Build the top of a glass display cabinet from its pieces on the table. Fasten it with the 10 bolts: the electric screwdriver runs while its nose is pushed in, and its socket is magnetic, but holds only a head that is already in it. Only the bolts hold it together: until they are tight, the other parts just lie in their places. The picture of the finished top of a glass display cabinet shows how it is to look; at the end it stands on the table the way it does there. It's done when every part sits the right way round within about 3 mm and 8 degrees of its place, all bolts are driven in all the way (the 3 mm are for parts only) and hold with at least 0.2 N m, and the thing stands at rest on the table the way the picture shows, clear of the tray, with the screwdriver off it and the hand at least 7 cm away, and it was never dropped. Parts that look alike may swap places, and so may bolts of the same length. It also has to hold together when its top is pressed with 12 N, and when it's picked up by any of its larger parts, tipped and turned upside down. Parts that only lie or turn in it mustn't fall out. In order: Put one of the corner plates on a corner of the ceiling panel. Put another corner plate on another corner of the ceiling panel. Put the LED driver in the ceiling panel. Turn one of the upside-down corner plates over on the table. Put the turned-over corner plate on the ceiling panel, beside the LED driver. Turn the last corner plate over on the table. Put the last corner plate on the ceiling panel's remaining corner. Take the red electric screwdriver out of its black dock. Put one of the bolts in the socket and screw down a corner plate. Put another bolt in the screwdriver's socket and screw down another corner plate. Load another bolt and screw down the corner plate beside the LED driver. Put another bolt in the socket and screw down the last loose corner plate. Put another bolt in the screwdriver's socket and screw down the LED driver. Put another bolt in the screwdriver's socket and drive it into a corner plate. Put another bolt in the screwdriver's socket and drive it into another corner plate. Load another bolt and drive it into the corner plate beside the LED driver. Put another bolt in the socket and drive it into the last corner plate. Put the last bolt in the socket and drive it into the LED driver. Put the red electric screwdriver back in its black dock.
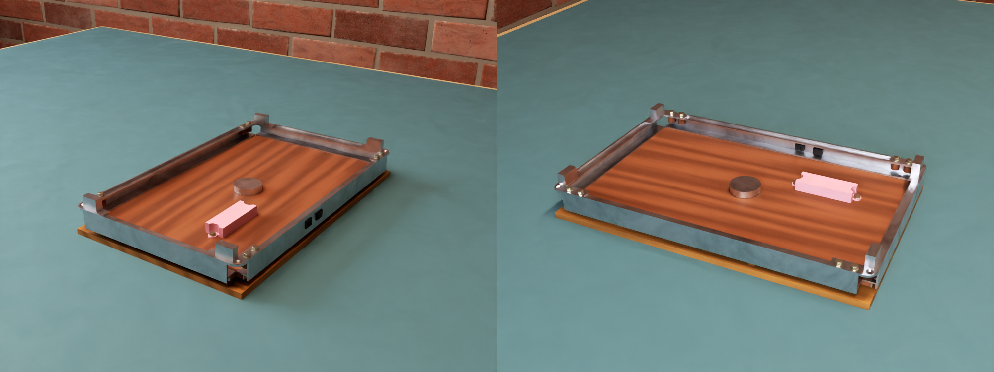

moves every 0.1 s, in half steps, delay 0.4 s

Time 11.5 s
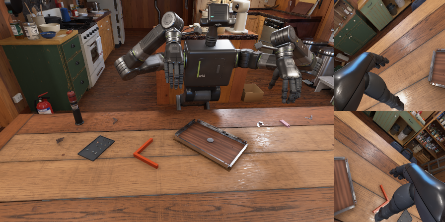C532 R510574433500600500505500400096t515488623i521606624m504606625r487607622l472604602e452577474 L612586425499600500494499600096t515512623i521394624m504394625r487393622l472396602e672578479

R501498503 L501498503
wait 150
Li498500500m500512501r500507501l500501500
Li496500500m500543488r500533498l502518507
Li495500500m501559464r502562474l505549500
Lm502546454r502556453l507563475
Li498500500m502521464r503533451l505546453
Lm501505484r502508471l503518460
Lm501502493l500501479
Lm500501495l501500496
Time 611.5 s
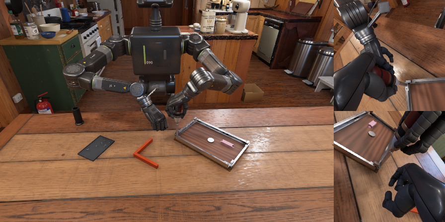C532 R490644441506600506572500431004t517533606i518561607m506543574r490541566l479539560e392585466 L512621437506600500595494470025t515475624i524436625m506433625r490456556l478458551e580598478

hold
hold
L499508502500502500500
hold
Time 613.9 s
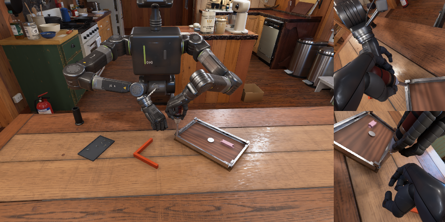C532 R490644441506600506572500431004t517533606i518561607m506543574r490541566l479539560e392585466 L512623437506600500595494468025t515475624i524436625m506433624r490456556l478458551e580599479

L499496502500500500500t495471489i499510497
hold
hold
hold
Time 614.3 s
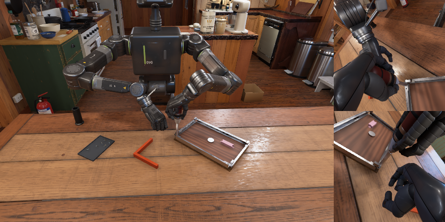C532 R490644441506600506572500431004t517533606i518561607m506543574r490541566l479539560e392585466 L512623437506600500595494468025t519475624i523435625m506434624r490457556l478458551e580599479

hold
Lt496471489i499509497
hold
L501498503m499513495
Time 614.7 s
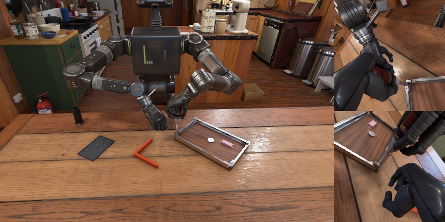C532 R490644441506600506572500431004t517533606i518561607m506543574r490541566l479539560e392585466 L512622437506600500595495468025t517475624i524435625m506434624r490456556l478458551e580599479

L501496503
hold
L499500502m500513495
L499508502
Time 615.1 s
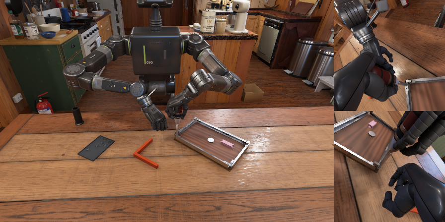C532 R490644441506600506572500431004t517533606i518561607m506543574r490541566l479539560e392585466 L512622437506600500595495468025t517475624i524436625m506434624r490456556l478458551e580599479

L499512502t496471489
hold
hold
L499506502t493471489
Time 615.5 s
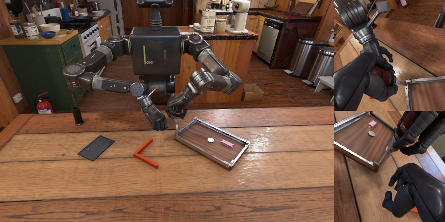C532 R490644441506600506572500431004t517533606i518561607m506543574r490541566l479539560e392585466 L512622437506600500595495468025t516475624i524436625m505434624r490456556l478458551e580598479

L499504502
L499498502
L499492502
L499494502
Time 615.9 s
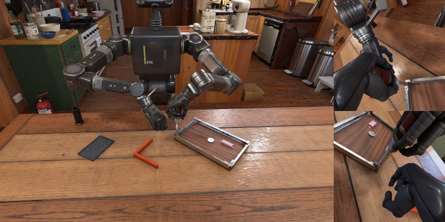C532 R490644441506600506572500431004t517533606i518561607m506543574r490541566l479539560e392585466 L512623437506600500595495469025t517475624i524435625m505434624r490456556l478458551e580599479

L499500502
L499508502
L499512502
L497510501
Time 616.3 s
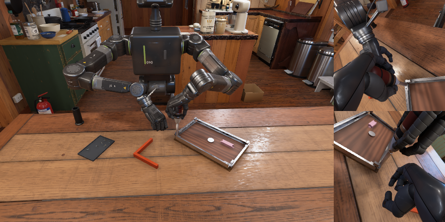C532 R490644441506600506572500431004t517533606i518561607m506543574r490541566l479539560e392585466 L512622437506600500595494468025t516475624i524436625m506433624r490456556l478458551e580599479

L497508501
Lt493471489
L499504502
L499496502
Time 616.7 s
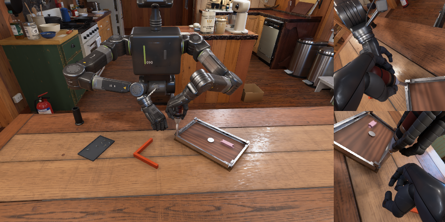C532 R490644441506600506572500431004t517533606i518561607m506543574r490541566l479539560e392585466 L512622437506600500595495468025t516475624i524436625m505434624r490456556l478458551e580599479

L499490502
hold
L497498501
L497506501
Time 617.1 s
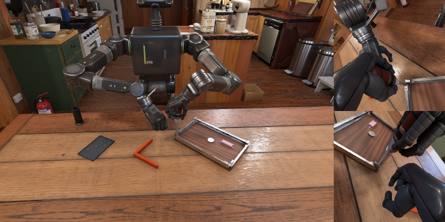C532 R490644441506600506572500431004t517533606i518561607m506543574r490541566l479539560e392585466 L512623437506600500595494468025t515475624i524436625m506434624r489456556l478458551e580599479

L497510501
L499510502t495471489
hold
Lt493471489
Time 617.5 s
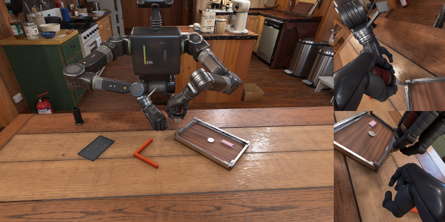C532 R490644441506600506572500431004t517533606i518561607m506543574r490541566l479539560e392585466 L512622437506600500595494468025t515475624i524436625m506433624r489456556l478458551e580599478

L497502501
L498496499i498508498
L497492501
L499492502
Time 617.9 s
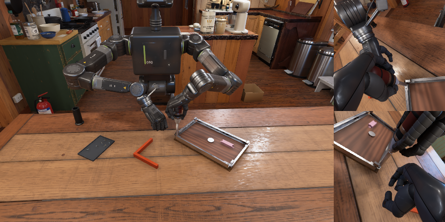C532 R490644441506600506572500431004t517533606i518561607m506543574r490541566l479539560e392585466 L512623437506600500595494469025t515475624i524436625m505434624r489456556l478458551e580599479

L499498502
L500506500
L500510500
L500510500
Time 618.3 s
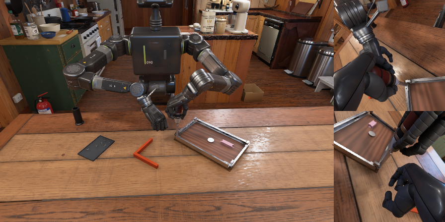C532 R490644441506600506572500431004t517533606i518561607m506543574r490541566l479539560e392585466 L512622437506600500595494468025t515475624i524436625m506433624r489456556l478458551e579599478

hold
Lt493471489i499510497m501513495
L499502502i499509497
L499496502
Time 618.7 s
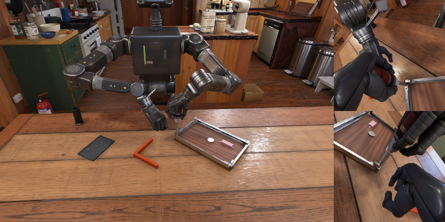C532 R490644441506600506572500431004t517533606i518561607m506543574r490541566l479539560e392585466 L512622437506600500595494468025t516475624i524436625m505434624r489456556l478458551e580599479

L499492502
L499492502i498508498
L499498502
L499506502
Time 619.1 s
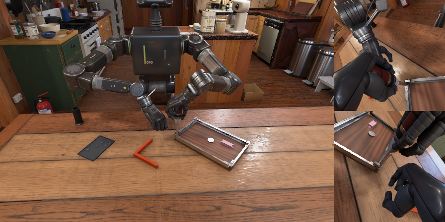C532 R490644441506600506572500431004t517533606i518561607m506543574r490541566l479539560e392585466 L512623437506600500595495468025t515475624i525436625m507433624r489456556l478458551e580599479

L499512502
hold
hold
hold
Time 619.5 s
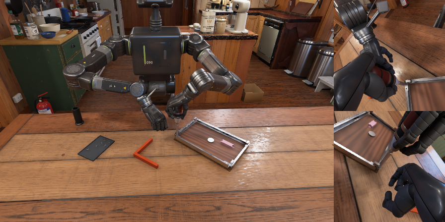C532 R490644441506600506572500431004t517533606i518561607m506543574r490541566l479539560e392585466 L512622437506600500595495468025t514475624i525436625m507433624r489456556l478458551e580599478

L500504500
L500496500t496471489
L499490502
L499492502
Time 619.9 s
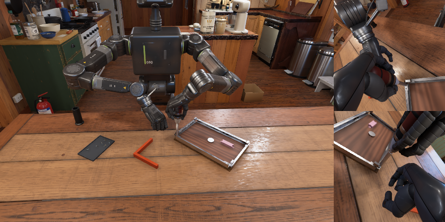C532 R490644441506600506572500431004t517533606i518561607m506543574r490541566l479539560e392585466 L512623437506600500595494469025t515475624i524436625m507433624r489456556l478458551e580599479

L499498502
L499506502
L499510502
L499510502t497471489
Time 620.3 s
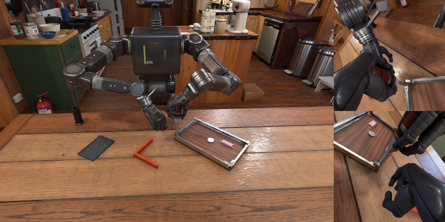C532 R490644441506600506572500431004t517533606i518561607m506543574r490541566l479539560e392585466 L512622437506600500595495468025t514475624i524436625m507433624r489456556l478458551e580599478

hold
Li498509497
L499504502
L500496500
